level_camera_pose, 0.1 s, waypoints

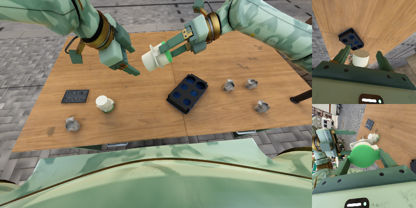R 37 234 315, -87 48 -11, 33 73 60, 82. L -76 245 288, 36 86 37, -22 -31 93, 77. Base. Camera 574, 0 89 45, 100 0 0
R509559329413548489533573560082 L481561322536586537478469593077 B500500500

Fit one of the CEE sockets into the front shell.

R517561331418556487524554581072 L476561319537585538477469592077
